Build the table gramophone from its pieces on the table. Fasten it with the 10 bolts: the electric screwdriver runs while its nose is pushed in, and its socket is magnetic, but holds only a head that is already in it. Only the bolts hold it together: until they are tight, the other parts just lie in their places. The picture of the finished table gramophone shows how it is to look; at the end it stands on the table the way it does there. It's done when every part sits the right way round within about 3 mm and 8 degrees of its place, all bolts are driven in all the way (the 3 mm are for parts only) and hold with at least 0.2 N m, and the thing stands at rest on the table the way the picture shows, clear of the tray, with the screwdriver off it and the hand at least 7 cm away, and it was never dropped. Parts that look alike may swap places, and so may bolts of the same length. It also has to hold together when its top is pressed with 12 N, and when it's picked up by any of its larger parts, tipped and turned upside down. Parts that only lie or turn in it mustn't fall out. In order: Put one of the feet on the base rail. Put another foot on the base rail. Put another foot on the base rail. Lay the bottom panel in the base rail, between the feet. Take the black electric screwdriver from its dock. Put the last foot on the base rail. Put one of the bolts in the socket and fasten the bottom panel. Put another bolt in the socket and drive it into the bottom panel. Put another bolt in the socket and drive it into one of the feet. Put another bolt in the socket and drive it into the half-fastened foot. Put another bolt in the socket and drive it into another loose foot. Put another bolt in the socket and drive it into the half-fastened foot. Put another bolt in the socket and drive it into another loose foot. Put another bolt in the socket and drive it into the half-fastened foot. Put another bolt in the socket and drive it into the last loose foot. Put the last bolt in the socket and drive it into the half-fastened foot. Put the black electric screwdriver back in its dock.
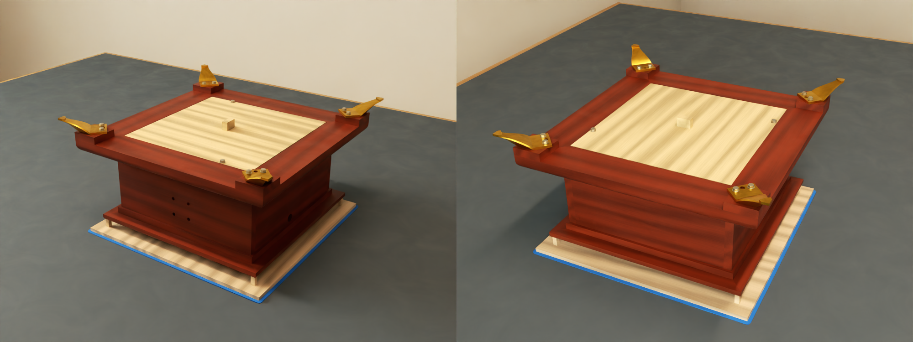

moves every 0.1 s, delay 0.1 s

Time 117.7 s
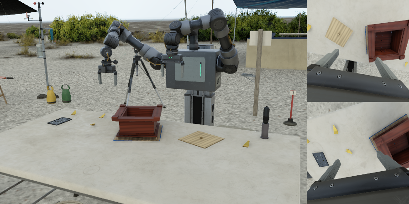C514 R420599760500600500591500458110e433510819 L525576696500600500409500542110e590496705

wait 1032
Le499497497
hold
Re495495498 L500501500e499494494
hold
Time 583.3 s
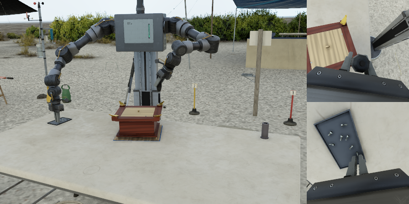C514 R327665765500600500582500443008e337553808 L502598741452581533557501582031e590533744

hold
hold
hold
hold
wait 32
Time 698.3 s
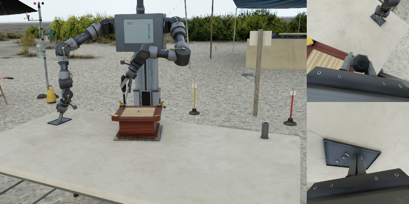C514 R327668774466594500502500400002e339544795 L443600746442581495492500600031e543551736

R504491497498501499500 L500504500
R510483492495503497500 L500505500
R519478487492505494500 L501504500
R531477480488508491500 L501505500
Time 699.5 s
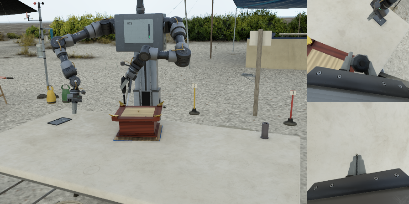C514 R366645748503592461459466416002e330535805 L444602746442581495492501600031e544552737

R547477470488510479500
R546478471489510479500 L500505500
R545478473490510479500
R546477472491509478500
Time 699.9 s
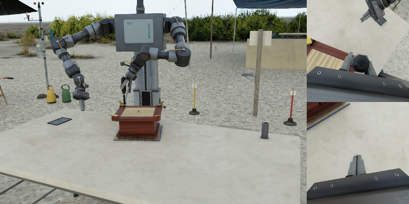C514 R384636737521581446438468428002e331537804 L443603746442581495491500600031e544552737

R547476471492508477500
R547476471492507476500e511513492
R545477472493506476500
R542479473494506477500 L500505500
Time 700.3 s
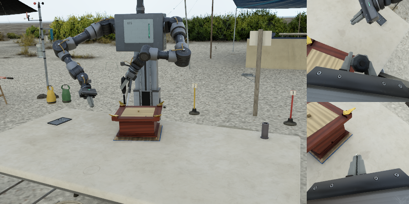C514 R402626725538565435423483438002e335543802 L443603746442581495491500600031e544552738

R538481475495505480500
R529486481496503484500
R520490486497502489500
R510495492499501494500
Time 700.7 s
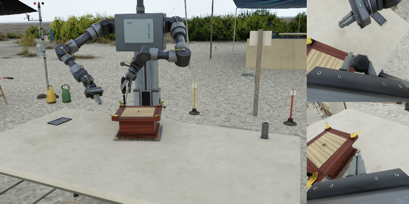C514 R414620717548551429418498443002e340549799 L443603746442581495491500600031e544552738

L500505501
hold
hold
hold
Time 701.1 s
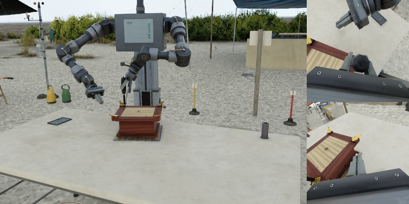C514 R415619716549550429418500443002e340549798 L443603746442581495491501600031e544553738

hold
L500505500
hold
hold
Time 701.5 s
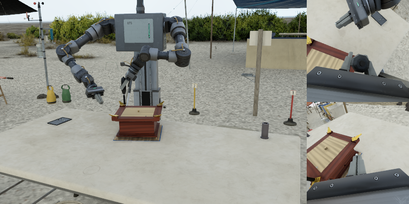C514 R415619716549550429418500443002e340549798 L443603746442581495492500600031e544553738

hold
hold
hold
hold
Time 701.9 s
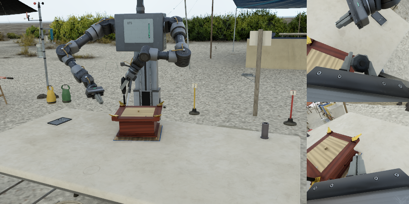C514 R415619716549550429418500443002e340549798 L443603746442581495492500600031e544553738

L499504500
hold
hold
L500505501
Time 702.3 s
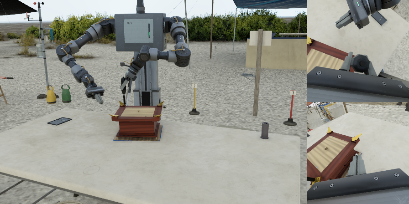C514 R415619716549550429418500443002e340549798 L443603746442582495492500600031e544553738

hold
hold
L500504500
hold
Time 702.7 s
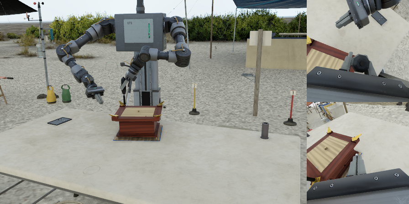C514 R415619716549550429418500443002e340549798 L443604746442581495491501600031e544553738

L500504500
hold
hold
hold
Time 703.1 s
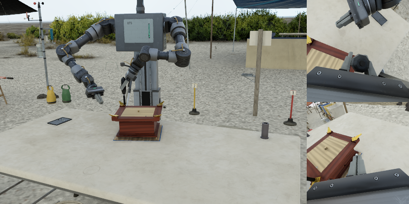C514 R415619716549550429418500443002e340549798 L443604746442581494491500600031e544553738

hold
hold
hold
hold
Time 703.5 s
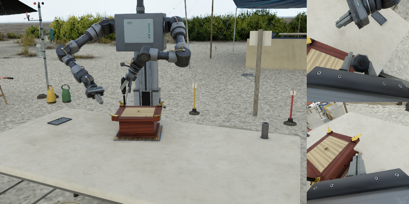C514 R415619716549550429418500443002e340549798 L443604746442581495491500600031e544553738

hold
L500501500
L500498500
L500495500
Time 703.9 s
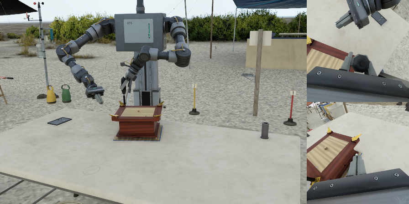C514 R415619716549550429418500443002e340549798 L443603746442581495491500600031e544552738

L500494500
L501491500
L501489500
L501492501
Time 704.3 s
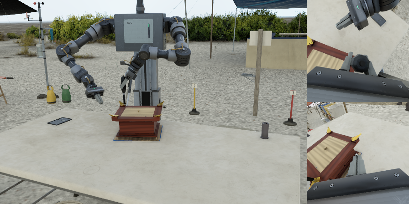C514 R415619716549550429418500443002e340549798 L444600746442581495492500600031e544551737

L500495501
hold
hold
L501499500
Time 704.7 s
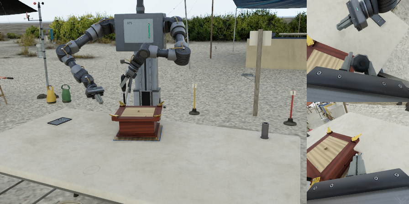C514 R415619716549550429418500443002e340549798 L443599746442581495492500600031e543550736

hold
hold
hold
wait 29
L499496499
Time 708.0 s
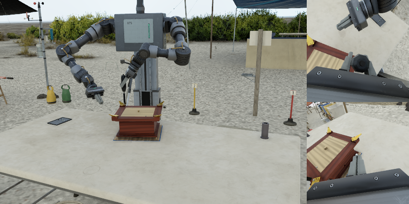C514 R415619716549550429418500443002e340549798 L444599746442581495492500600031e544550736

L496492496500499500500
L489487489500497500500
L482484482500495499500
L474482474500493499500
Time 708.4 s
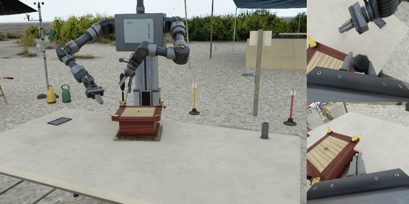C514 R415619716549550429418500443002e340549798 L440595742442581493488500599031e539546734

L469482469500491499500
L466482465500490500500
L464481463500489500500
L466482463499490500500e465478496
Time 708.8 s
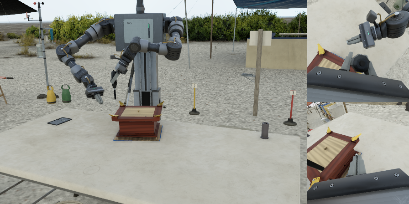C514 R415619716549550429418500443002e340549798 L426588729445582486475500597031e525539732

L469483465499490501500
L472485469499491501500
L476489474499492501500
L483495482499495500500
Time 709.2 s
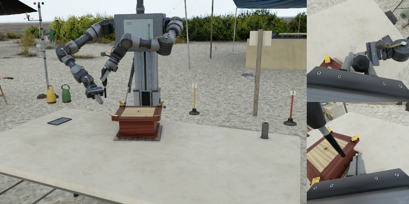C514 R415620716549550429418500443002e340549798 L414583717446582479464500593031e513532732

L491500488500497500500
L496503494500498500500
L499504498
L500503500
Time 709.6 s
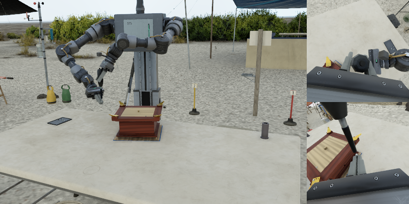C514 R415619716549550429418500443002e340549798 L411584713447582477461500592031e509532733

hold
hold
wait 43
L500500501
L500503501
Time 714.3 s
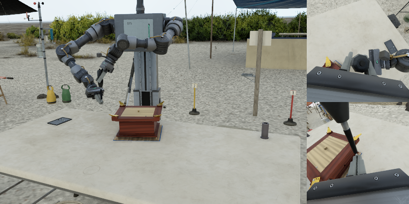C514 R415619716549550429418500443002e340549798 L411585713447582477461500592031e510532733

L500504501
L501504501
L501503500500500501500
L501502500
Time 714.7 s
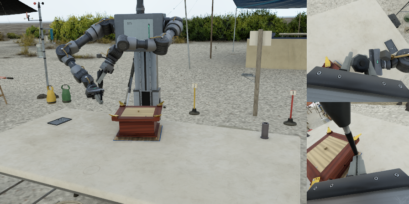C514 R415619716549550429418500443002e340549798 L411586714447582477461500592031e510534734

L500501500
hold
L500501500499498500500
R500499501 L502500500499496500500
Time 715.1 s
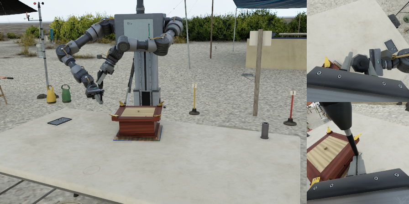C514 R415620716549550429418500443002e340549798 L411587713446581477461500592031e510534734

L502500500500493500500
L501500501500493500500
L500500501499497500500
L498500502499504500500
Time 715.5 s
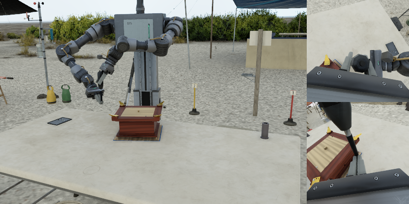C514 R415620716549551429418500443002e340549798 L412587714448581473454500589031e509535735

L498500502500511500500
L499499502501516500500
L501499502500513501500
L501500501500506501500
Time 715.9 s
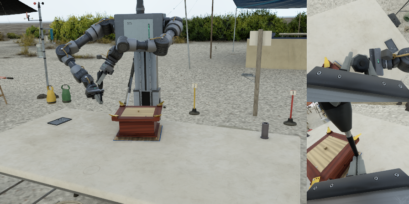C514 R415619716549550429418500443002e340549799 L411588714445581481468500595031e511534734

L501500500500496500500
L500500499500489500500e497500501
L500499499500490500500
R500499500499500500500 L500499500500495500500
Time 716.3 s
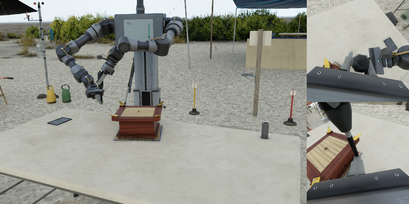C514 R415620716549551429418500443000e340549798 L411588714446581477462500592031e510534734

hold
hold
hold
hold
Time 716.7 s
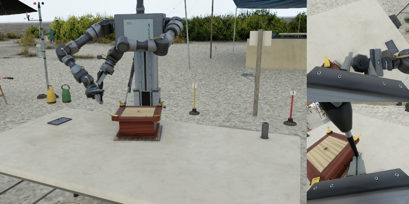C514 R415619716549550429418499443002e340549799 L411588714447581476460501592031e510534734

hold
hold
hold
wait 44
R500500501500500500514
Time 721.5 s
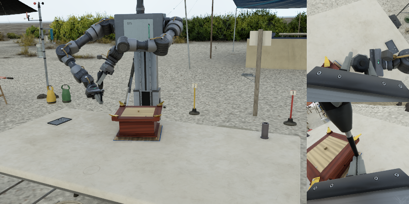C514 R415619716549550429418499443002e340549799 L411588714447581476460501592031e510534734

R500500501500500500510
hold
hold
R499501502 L502497501
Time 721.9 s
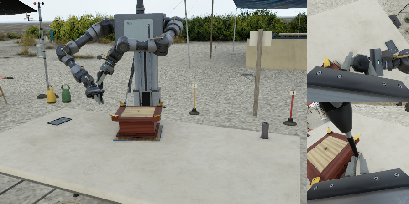C514 R415619716549550429418499443012e340549799 L411588714447581476460500592031e510534734

R496502506 L504495504
R490506513501500503500 L509494510500501500500
R481510521502499507500 L517495518500503500500
R472514528504498511500 L526500527500504500500
